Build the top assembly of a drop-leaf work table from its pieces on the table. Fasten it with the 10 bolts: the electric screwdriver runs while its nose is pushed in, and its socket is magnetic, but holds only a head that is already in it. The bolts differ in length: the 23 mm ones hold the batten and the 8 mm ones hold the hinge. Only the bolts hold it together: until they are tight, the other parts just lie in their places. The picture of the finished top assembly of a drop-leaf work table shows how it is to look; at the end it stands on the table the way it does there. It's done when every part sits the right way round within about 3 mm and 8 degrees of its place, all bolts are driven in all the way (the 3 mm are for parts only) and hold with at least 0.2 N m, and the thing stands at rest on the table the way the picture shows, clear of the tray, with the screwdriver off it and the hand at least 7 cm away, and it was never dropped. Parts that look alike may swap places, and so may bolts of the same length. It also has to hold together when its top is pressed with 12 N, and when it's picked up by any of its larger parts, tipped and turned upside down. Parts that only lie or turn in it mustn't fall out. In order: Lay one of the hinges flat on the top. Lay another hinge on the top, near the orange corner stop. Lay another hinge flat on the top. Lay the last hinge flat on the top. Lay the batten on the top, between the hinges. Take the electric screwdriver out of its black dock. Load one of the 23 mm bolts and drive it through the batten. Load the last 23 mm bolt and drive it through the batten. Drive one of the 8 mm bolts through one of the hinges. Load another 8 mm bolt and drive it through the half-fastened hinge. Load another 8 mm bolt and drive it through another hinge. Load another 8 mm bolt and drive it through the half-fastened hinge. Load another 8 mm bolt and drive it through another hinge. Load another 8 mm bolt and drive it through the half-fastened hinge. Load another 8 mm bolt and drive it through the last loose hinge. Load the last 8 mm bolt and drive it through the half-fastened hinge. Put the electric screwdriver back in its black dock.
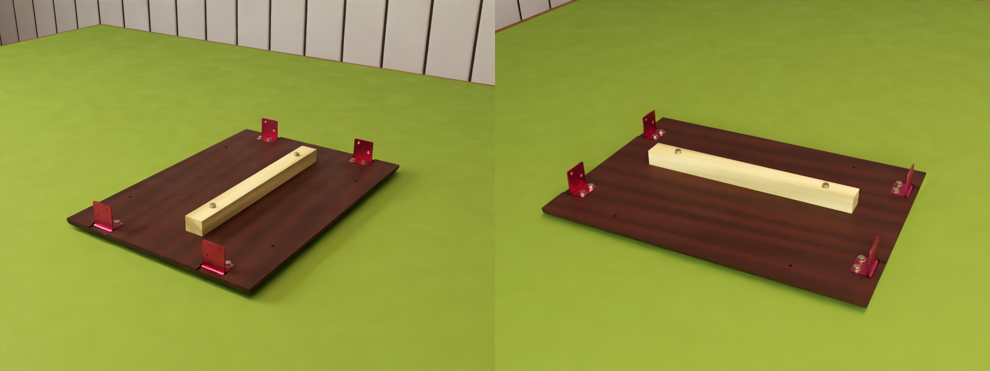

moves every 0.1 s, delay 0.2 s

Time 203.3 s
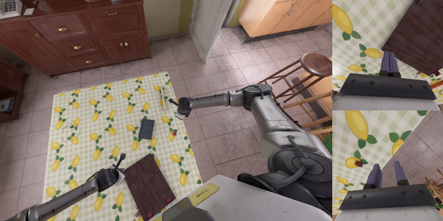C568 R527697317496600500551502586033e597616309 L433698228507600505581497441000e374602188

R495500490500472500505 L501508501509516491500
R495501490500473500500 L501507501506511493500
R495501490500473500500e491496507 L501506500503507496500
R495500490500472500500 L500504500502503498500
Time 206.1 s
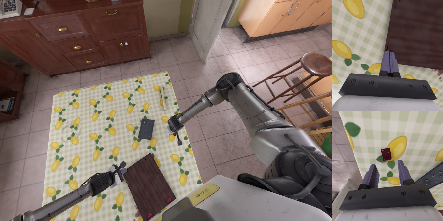C568 R508706292503600499410502456048e569611319 L434703229530594518555499416000e373600186

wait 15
L500501500
L500503500
L500506499
L500512499
L500517499499501500500
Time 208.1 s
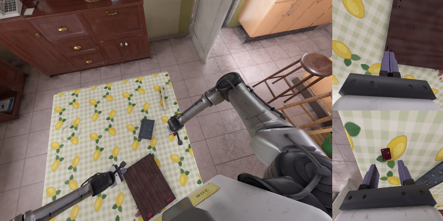C568 R508706292503600499410502456048e569611319 L434704229530594518555499416000e373600186

L500517500
L500514500500500501500
L500509499
L499505499
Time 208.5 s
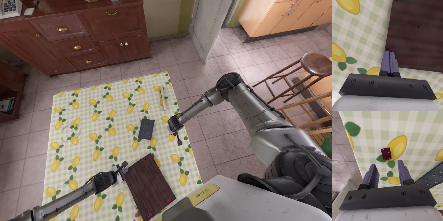C568 R508706292503600499410502456048e569611319 L434711229530594517554498416000e375604188

L499503501
L500502501
hold
L500501499
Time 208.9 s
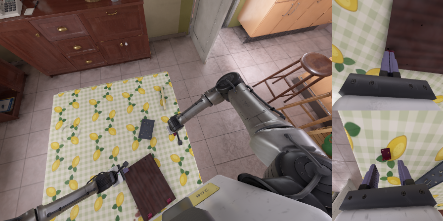C568 R508706292503600499410502456048e569611319 L434714229529594517554499416000e376606188

L500502500
L500502500
L500502500
L500502500
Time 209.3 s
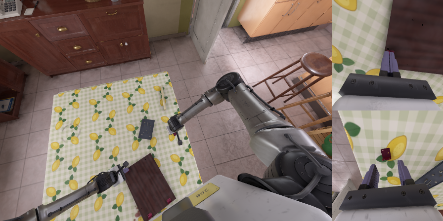C568 R508706292503600499410502456048e569611319 L434714229529594517554499416000e376607188

hold
L501502501
L502502501
L502502501500500499500
L502502501502500497500
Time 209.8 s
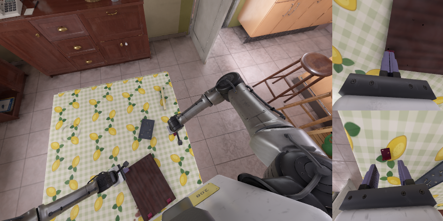C568 R508706292503600499410502456048e569611319 L434715229529594517554499416000e377607189

L501502501503500495500
L500502500503500495500
L499502500503500496500
hold
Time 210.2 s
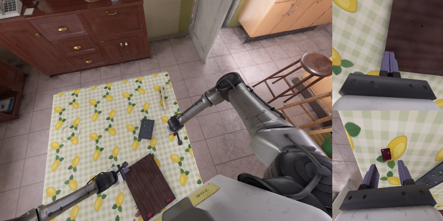C568 R508706292503600499410502456048e569611319 L435715229534592520554498416000e377607188

L499501499
hold
hold
hold
hold
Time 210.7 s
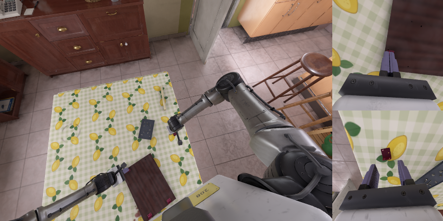C568 R508706292503600499410502456048e569611319 L434715229536591522554499416000e377607187

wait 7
L500501499500500500526
hold
hold
hold
hold
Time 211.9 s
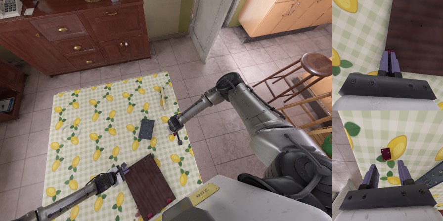C568 R508706292503600499410502456048e569611319 L434716229536590522554499416009e377607187

hold
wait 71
R500500500500500500497
R500502500500500500507
R500505500500500500490
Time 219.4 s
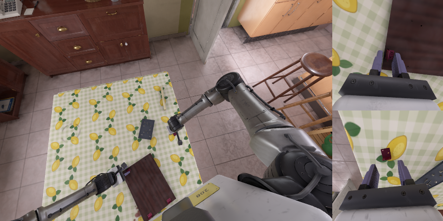C568 R508706292503600499410502456048e569611319 L434716229536591522554499416026e377607187

R500508500
R500511500500499500489
R500513500
R500513500500500500488
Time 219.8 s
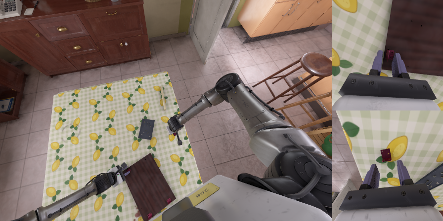C568 R508708292503600499410502456045e569612318 L434716229536591522554499416026e377607187

R500511500
R500509500
R500506501
R500503501
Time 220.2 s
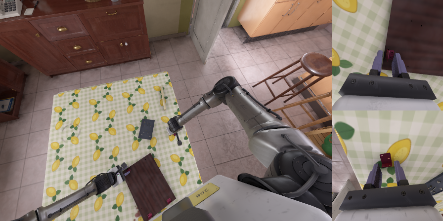C568 R508714292503600499411502455033e567615316 L434716229536591522554499416026e377607187

hold
hold
R500500500500500500467
hold
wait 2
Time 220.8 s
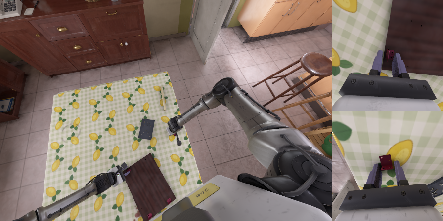C568 R508715293503600499411502455033e567616316 L434716229536591522554499416026e377607187

hold
hold
hold
hold
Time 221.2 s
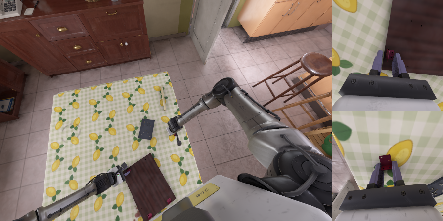C568 R508715293503600499411502455023e567616316 L434716229536591522554499416026e377607187

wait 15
R500497500 L500497500
R500494500 L500493500
R500488500 L499487500499500500500
R499482500 L500480501499499500500
R497479499498504499500 L502476504497496499500e493484503
R495478495496508498500e500488507 L506475507494492499500
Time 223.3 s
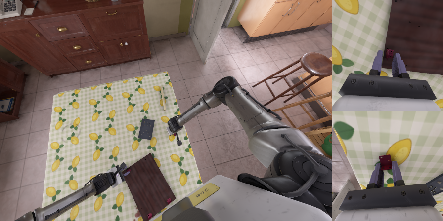C568 R508712292503600499411502455023e568614317 L434712229536591521554498416026e375605187

R493479492494513498500 L510474512490488497500
R491482489492518497500 L514475514487484495500
R488486486490522497500 L516476516485481494500
R487487484489524498500 L517476517485479493500
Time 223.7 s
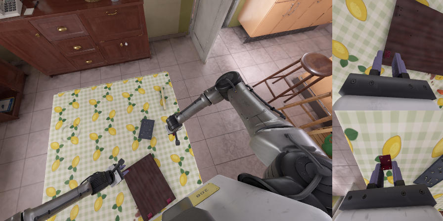C568 R506703291505600493406502466023e569610319 L437701232536592517564490423026e373598189

R486488485489524499500 L518477518486479491500
R485488485489524500500 L519478518486480490503
R484488484489524501500 L520477518487480488500
R484488485489524502500 L519476519489479487500
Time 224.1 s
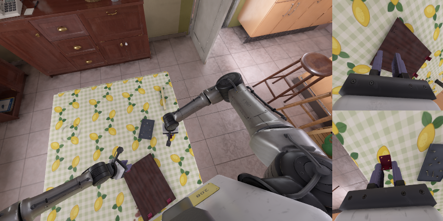C568 R501697286502597476400502500023e569611318 L444691238542590509581467451026e373596195

R484488485489524503500 L518476519491479486496
R484487485489524504500 L517476520492480485500e500498504
R484487486490525506500 L517477520493480484500
R484486487491525506500e514508493 L518477521495479484500
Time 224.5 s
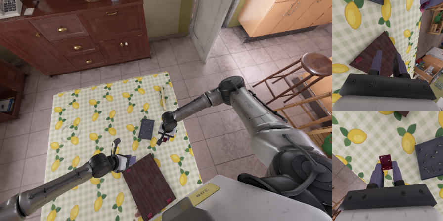C568 R495692281488592462407503536023e573615316 L454680246556582509582445485029e373595198

R484486487491524507500 L520484519496480484500
R484486487492524508500 L520492518498481484500
R485487488493522508500 L522502517499483486500
R487489490494520507500 L523509515500487490500
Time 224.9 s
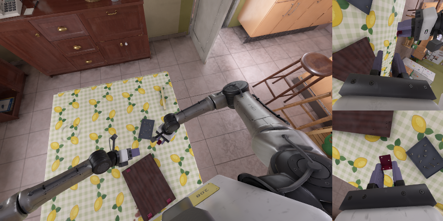C568 R489686275464583458427503568023e578619313 L462670256570568522567427514025e374597199

R490492493496515506500 L518512511501492494503
R493495495498510504500 L513510507501496497500
R496497497499505502500 L506506504
L502502502500500500496
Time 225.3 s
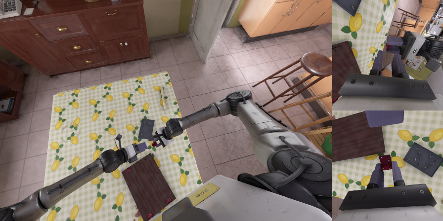C568 R485682271444575464449504586023e584626306 L472673262574557536550418527025e379609198

L500501500500500500500
hold
hold
hold
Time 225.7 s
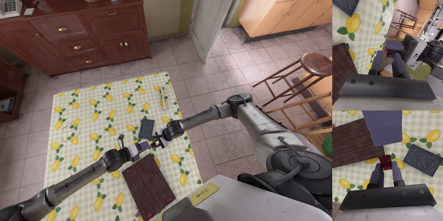C568 R484681270441574466453503588023e585627304 L473674264574556537549417527025e381612198

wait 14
L500500501500500500497
L502502501
L505504502500500500490
L508506503
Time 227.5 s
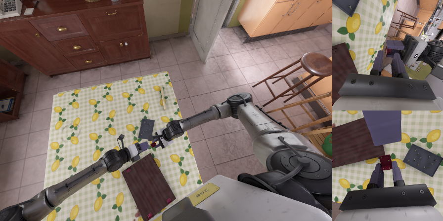C568 R484681270442574466453503588023e585627304 L473674263574556537549417527024e381612198

L509507504
L510508504500500500496
L509507504
L507506504
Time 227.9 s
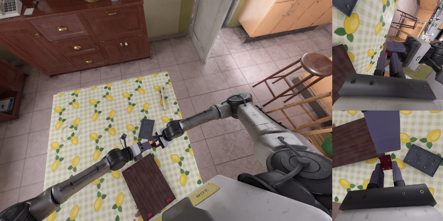C568 R484681270442574466453503588023e585627304 L476677265574556537549417527014e383616199

L505504503
L503503502
hold
hold
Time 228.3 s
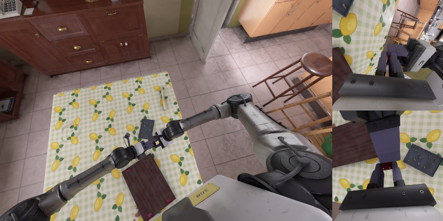C568 R484681270442574466453503588023e585627304 L480679266574556537549417527010e386619201

L500500500500500500490
hold
hold
hold
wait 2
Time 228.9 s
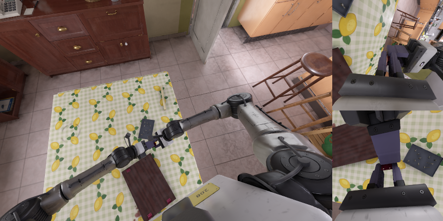C568 R484681270442574466453503588023e585627304 L480680266574556537549417527006e386620201

R500500500500500500515
R500500500500500500513
hold
hold
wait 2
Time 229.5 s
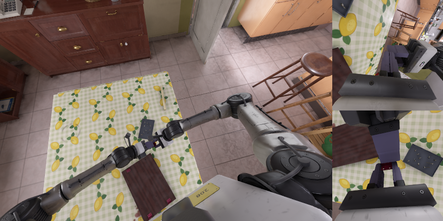C568 R484681270442574466453503588023e585627304 L480680266574556537549417527000e386620201

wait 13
R501499501 L499499499
R503497502 L497498498
R505493503 L495496497
R509488506500501500500 L492494494499501501500
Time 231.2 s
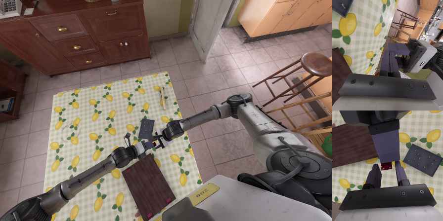C568 R484681270442574466453503588036e585627304 L480680266574556537549417527000e386619201

R512486512500503499500 L490494492498505503500
R512489518501508497500 L490498490497510506500e488472520
R508494524502513495505 L492503490497515508500
R505503530502518494500 L495508488496519511500
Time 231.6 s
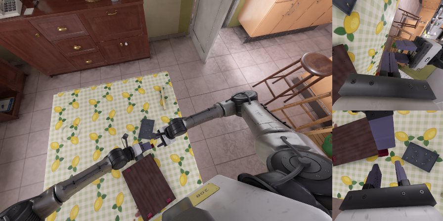C568 R488676273441574467455504589036e590624306 L476678264574558533552419527000e383615201

R503508535502522492504 L496511488495522513500
R503511538502524491500 L497513488495523514500
R502512539501525491500 L496512489497523514500
R502513538500525491500 L496512489499523514500
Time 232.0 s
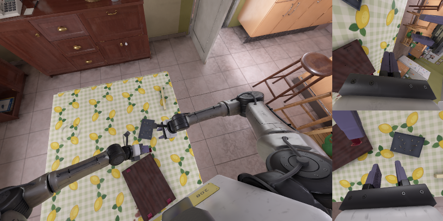C568 R492676286442580485480504598040e594624304 L473681258570571510569430515000e381604214

R502513536500525490500 L496513490500523515500
R503512536499525490503 L496512490501523515500e515492531
R503511536498525491505e487503502 L496511490502523515500
R504512535497525492500 L495512491503523514500e515500520
